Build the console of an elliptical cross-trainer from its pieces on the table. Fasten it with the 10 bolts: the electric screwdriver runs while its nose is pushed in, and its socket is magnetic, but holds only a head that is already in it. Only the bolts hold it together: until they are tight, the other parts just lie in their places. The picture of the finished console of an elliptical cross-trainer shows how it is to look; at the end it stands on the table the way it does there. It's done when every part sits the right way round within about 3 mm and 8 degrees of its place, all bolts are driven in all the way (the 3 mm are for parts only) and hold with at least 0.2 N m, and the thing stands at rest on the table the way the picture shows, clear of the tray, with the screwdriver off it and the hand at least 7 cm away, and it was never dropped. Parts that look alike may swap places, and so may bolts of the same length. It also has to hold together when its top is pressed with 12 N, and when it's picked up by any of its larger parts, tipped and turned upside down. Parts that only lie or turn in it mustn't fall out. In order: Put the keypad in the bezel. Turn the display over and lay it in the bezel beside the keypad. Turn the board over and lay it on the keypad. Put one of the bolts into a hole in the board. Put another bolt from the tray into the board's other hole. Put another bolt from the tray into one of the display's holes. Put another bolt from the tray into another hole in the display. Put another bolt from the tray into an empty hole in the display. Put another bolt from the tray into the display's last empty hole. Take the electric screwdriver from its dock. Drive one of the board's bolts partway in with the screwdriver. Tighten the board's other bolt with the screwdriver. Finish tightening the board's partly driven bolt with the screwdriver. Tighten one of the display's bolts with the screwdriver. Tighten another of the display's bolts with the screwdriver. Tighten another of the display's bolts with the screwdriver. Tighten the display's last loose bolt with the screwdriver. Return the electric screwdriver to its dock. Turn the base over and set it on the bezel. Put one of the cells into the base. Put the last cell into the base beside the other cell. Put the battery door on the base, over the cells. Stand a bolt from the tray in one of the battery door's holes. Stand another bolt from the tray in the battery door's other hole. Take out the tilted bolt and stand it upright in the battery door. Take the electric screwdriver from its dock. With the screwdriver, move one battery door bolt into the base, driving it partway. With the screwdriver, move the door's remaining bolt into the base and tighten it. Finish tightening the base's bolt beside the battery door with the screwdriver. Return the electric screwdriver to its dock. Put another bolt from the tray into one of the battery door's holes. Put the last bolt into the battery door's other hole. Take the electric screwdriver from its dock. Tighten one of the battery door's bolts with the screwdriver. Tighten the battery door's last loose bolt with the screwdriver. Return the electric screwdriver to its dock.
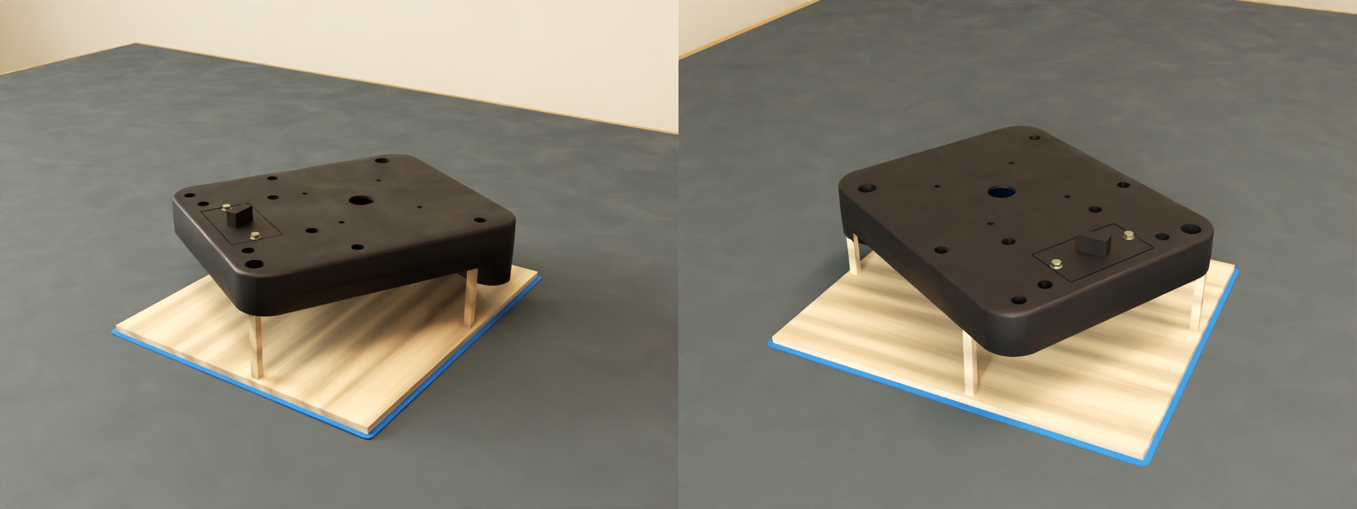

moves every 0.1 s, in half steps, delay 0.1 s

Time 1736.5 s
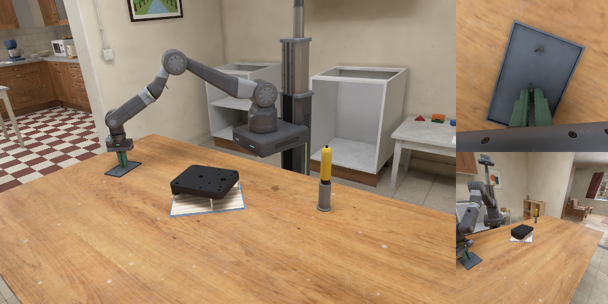C523 R367658588501600491400501504007e442545597

hold
hold
hold
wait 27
R502492500
R502482500
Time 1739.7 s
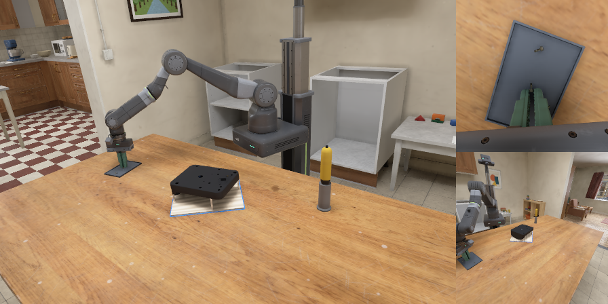C523 R367658588501600491400501504006e442545598

R502476500502500500500
R504474499502498498500
R516464488507492495500
R530454476513486492500
R546444463520484491500
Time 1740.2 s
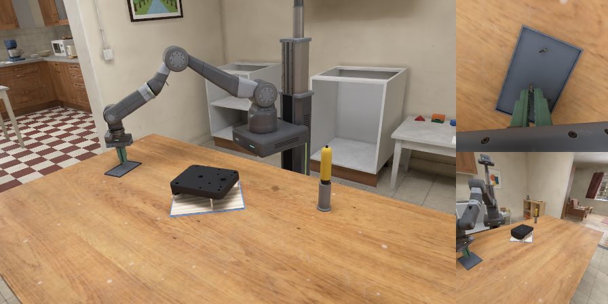C523 R369651586504600495400504500006e444542597

R558438454522482489500
R568442450522482489500
R575454449524482491500
R577464445525482494500
R578474439523482495500
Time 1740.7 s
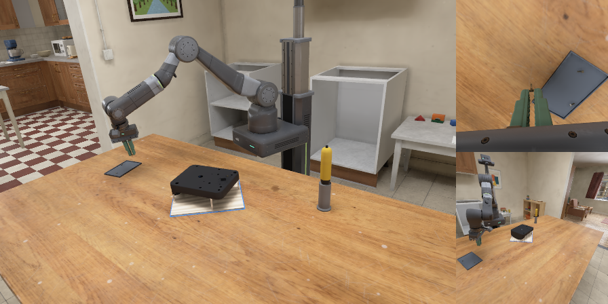C523 R386637573511598518402514484006e455532585

R578484437523482497500
R578490439524482500500
R578494441524482500500
R576492439524482502500
R574488441524482504500
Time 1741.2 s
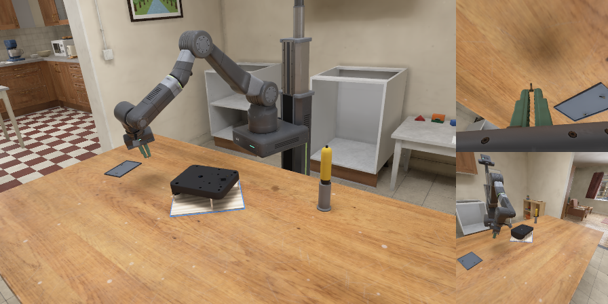C523 R408633556507591541406520471006e469527570

R574488443523482506500
R574488441523482508500
R575490435523482510500
R575490435523482512500
R576492437522482514500
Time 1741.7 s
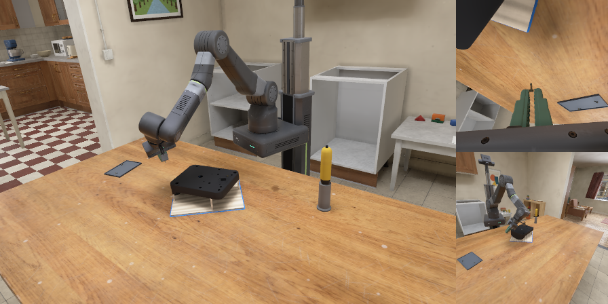C523 R429630538491579561411521460006e485528554

R578492439520482515500
R578490443518480515500
R577486445518480517500
R577482445517480519500
R577484445515480519500
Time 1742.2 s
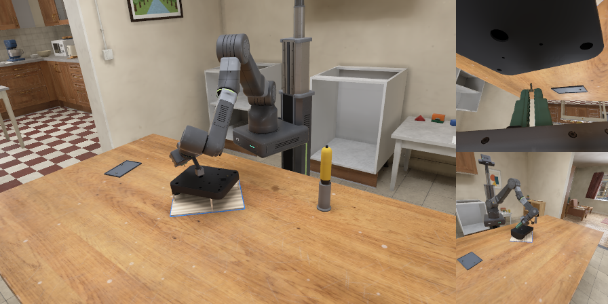C523 R451627521467563571417516447006e504531541

R575490445513482518500
R577494445511482520500
R581494444511482522500
R575498449510480524500
R561508457509478524500
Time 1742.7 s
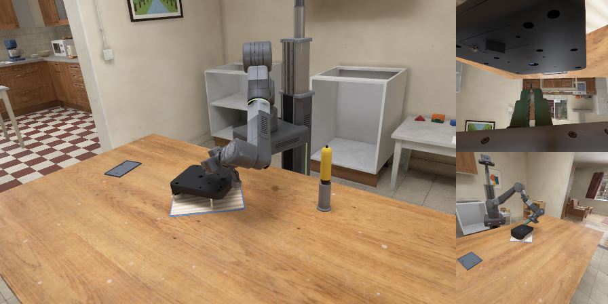C523 R473625505443545569425508434006e524538532

R548520465505480519500
R536528473504486515500
R521526485502492510500
R509520495
R502510500
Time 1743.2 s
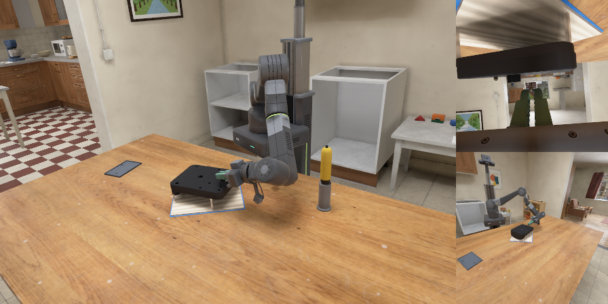C523 R483631497429532562435500424006e536549526

hold
hold
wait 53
R500500502
R498506500
R498512500
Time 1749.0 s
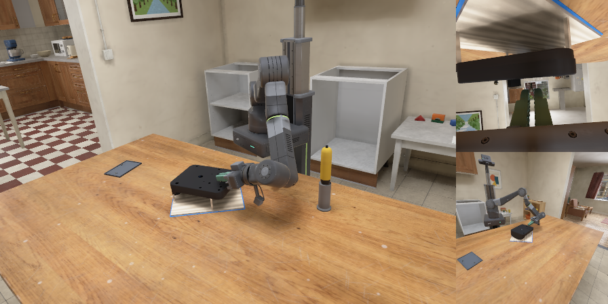C523 R483633497429533562435500424006e536550525

R500512500
R500508502
hold
hold
R502498502
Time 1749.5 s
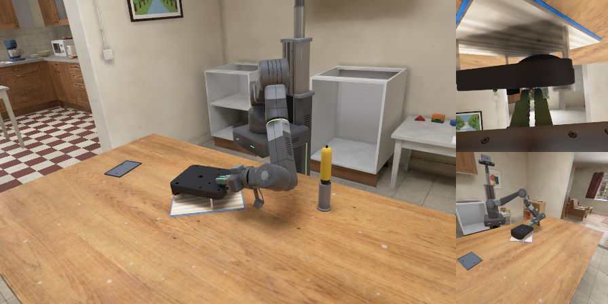C523 R483635496429533562435501424006e536553524

hold
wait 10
R500496502
R500494502
R499496504
R499500504
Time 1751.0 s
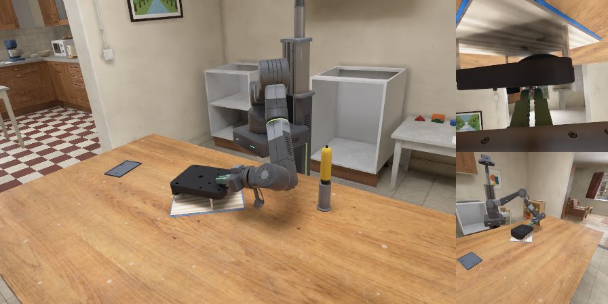C523 R483635496429533562435500424006e536552524

R500502502
hold
hold
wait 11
R499500504
R499504504
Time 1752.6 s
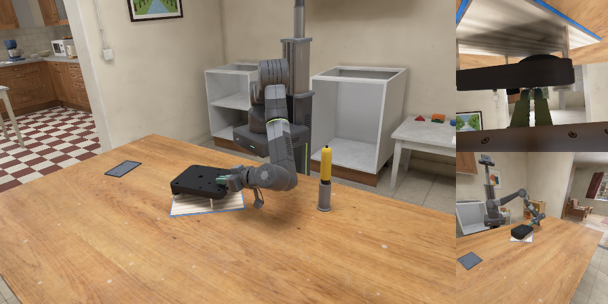C523 R482635496429533562435501424006e536553524

R501506504
hold
hold
R500504502
hold
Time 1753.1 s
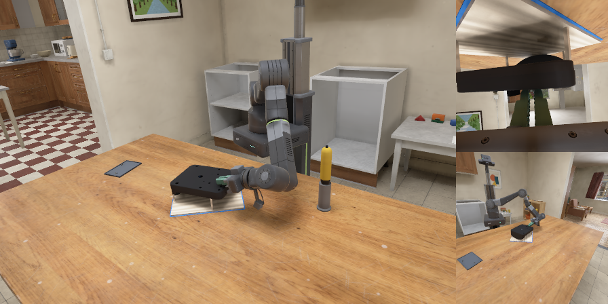C523 R483636497428532562435500424006e536553524

hold
hold
hold
hold
hold
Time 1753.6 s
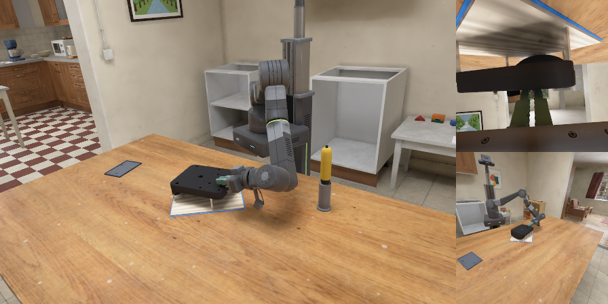C523 R483636497429532562435500424006e536553524

hold
hold
hold
hold
R499502504500500500511
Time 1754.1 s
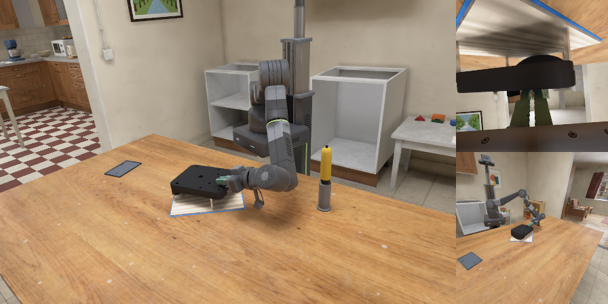C523 R483636497429532562435500424006e536553524

hold
R499500504
R499498504
hold
R500496502
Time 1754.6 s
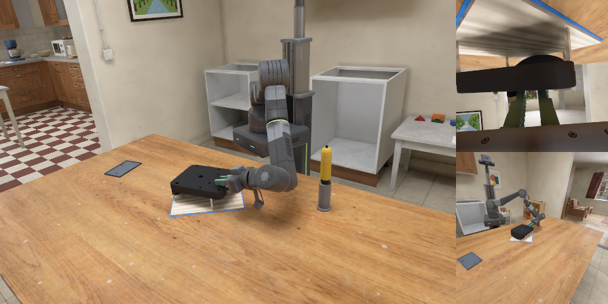C523 R482636497428532562435500424017e536553524

hold
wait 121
R500496502
R500490502
R500484502
R500482502
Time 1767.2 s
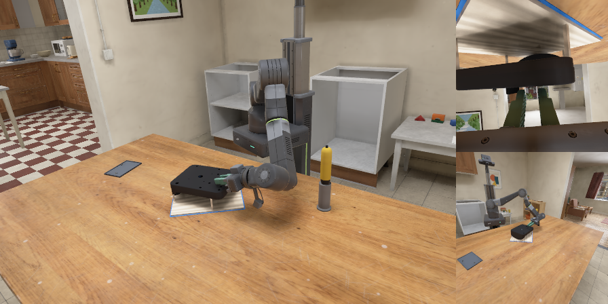C523 R482634497429532562435500424017e535552524

R501480504500498500494
R506476511498490498500
R513472520497482495500
R523478536495476493504
R527492549495474491500
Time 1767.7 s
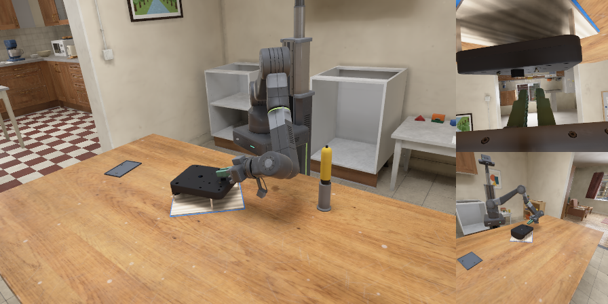C523 R484629500424535554442501418011e537544528

R527508547495476493500
R523522534497482495500
R515522519499490496500
R505512509498496498500
R499504504498498500500
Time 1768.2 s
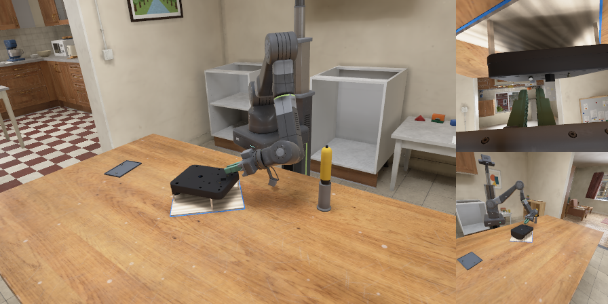C523 R490632509417540539457501410011e544533535

hold
hold
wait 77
R500500502500500498500
R498502502497504491500
R495504503492510487500
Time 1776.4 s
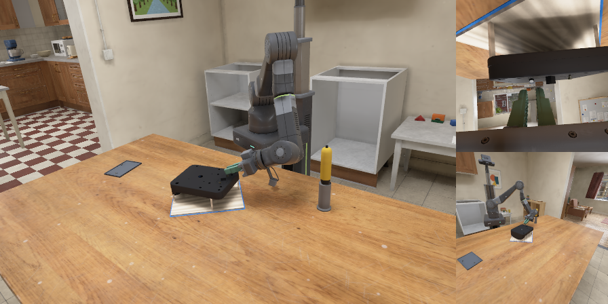C523 R490633509418541539457501410011e544533535

R495504503492512485500
R496506501494510485500
R496508499495506491500
R498510502497502495500
R498510502
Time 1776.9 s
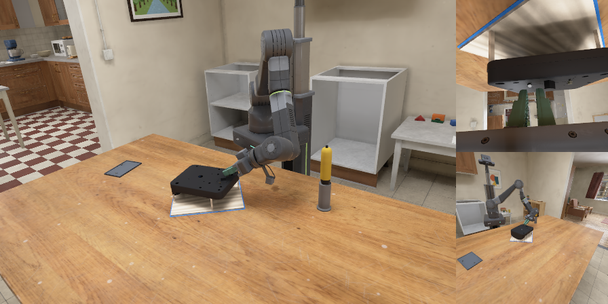C523 R489635509427553543450501413011e540530536

R498510502
hold
hold
hold
hold
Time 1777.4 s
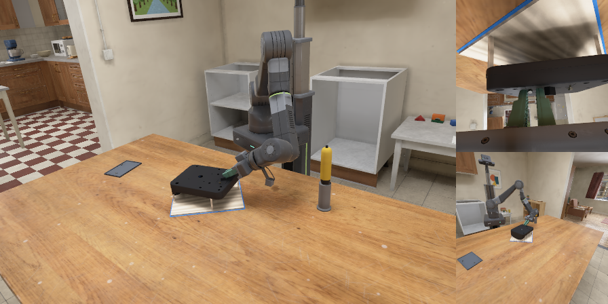C523 R488637509427553543450501413011e540531536

hold
hold
hold
hold
hold
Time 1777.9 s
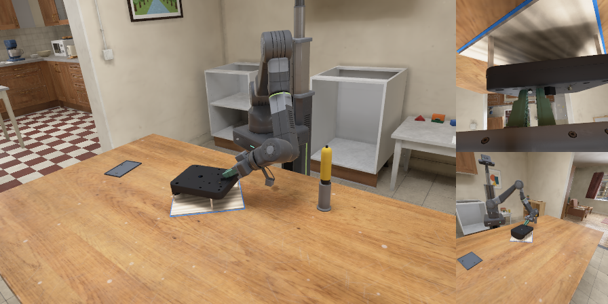C523 R488637509427553543450501413011e540531536

hold
hold
hold
hold
hold
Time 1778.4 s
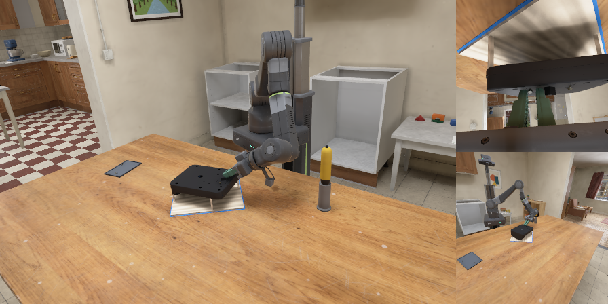C523 R488637509427553543450501413011e540531536

R501498504
R503498505
hold
hold
hold
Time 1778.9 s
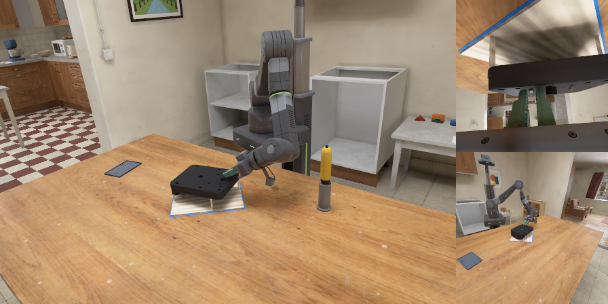C523 R489636509427553543450501413011e540531536

hold
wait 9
R500498502500500500497
hold
hold
hold
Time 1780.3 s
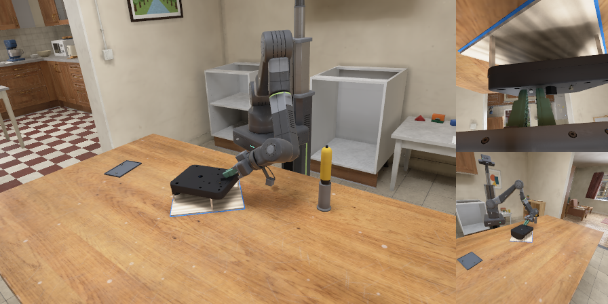C523 R489636509427553543450501413011e540531536

R500500502500500500497
hold
hold
hold
hold
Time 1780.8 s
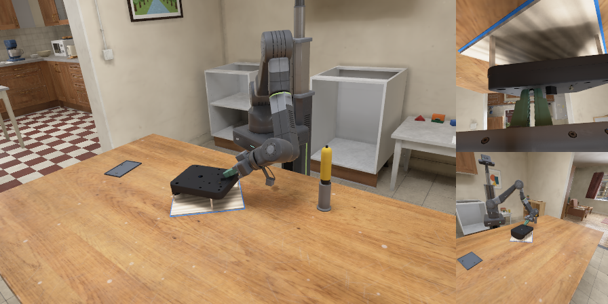C523 R489636509427553543450501413006e540531536

hold
hold
hold
hold
hold
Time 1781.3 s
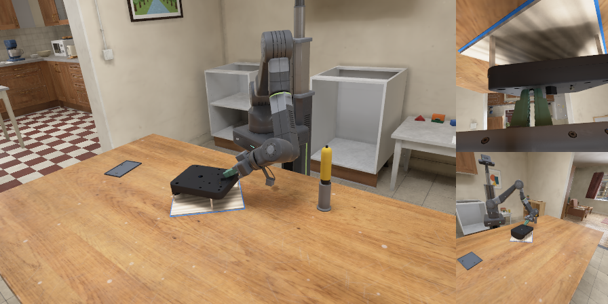C523 R489636509427553543450501413006e540531536

hold
hold
hold
hold
hold
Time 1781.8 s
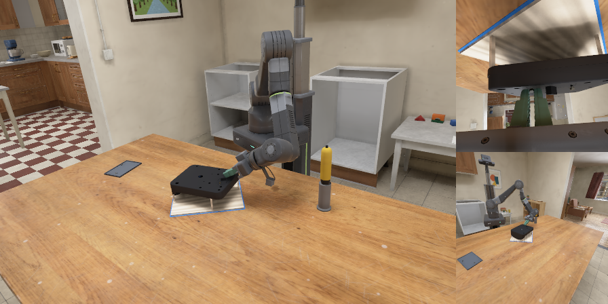C523 R489636509427553543450501413006e540531536

hold
R499498504495500495500
R499498504490500484500
R497498504487500478500
R498498502484500473500
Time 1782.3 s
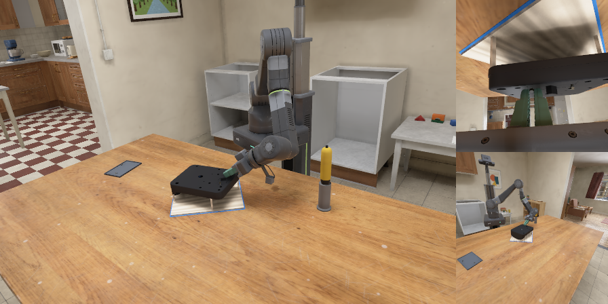C523 R489636509430558541450501413006e539529538

R499498504484500473500
R499498504486500476500
R500496502489500482500
R500494502494500489500
R500492502497500493500
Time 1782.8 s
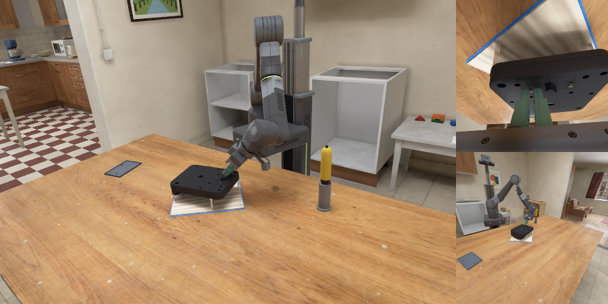C523 R488636509445577532450500413006e534519545

R502490500
R502492500
hold
R500498502
hold
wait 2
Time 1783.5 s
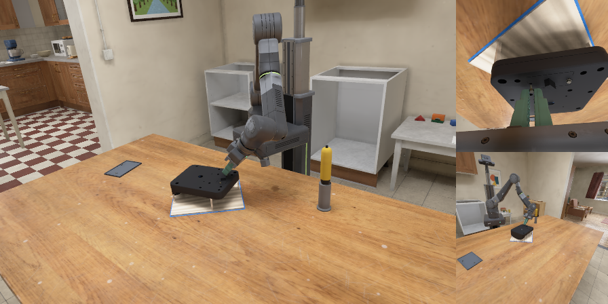C523 R488634509447579531450501413006e534517547

hold
hold
hold
hold
R500498502
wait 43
R500494502
R500486502
R500480502500502500500
R499478504500506498500
R484472514499510494500
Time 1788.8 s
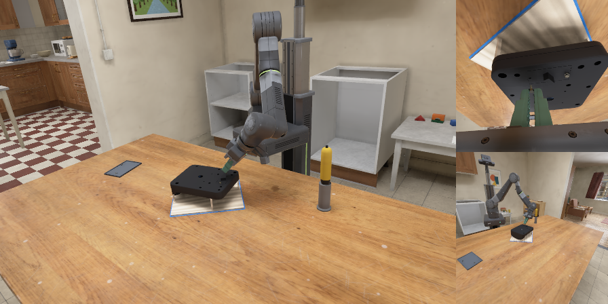C523 R488632509448579531449501414006e534516548

R457462532498516490500
R436462545498522488500
R425470551496524485500
R421482551495524483500
R419494550494524485500
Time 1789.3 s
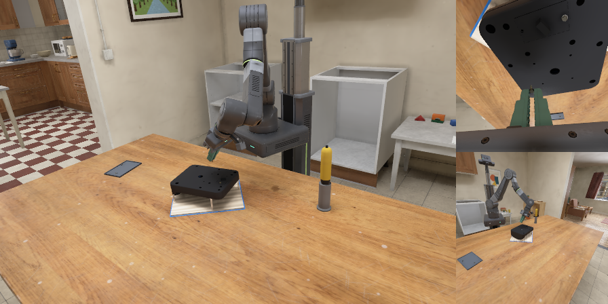C523 R473623519464586537435505424006e523510556

R417502552494522487500
R417508556492520489500
R416510558490520488500
R418510558490520488500
R418508560489520490500
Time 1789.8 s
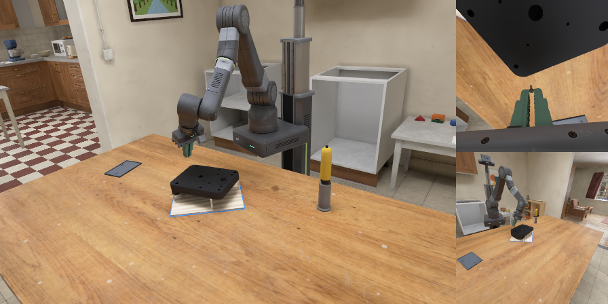C523 R450625533484592535421510439006e506509563

R420506563489520490500
R420506561487520490500
R420510559487520492500
R420508557485520492500
R421506555485520494500
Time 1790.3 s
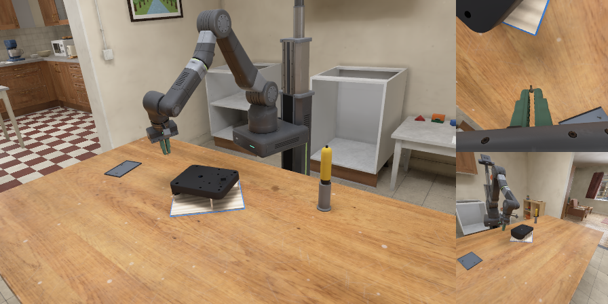C523 R427628549499597526412512454006e488511572

R417504552484518496500
R417506552484518496500
R419510554484518496500
R421510555482518497500
R421510555482518499500
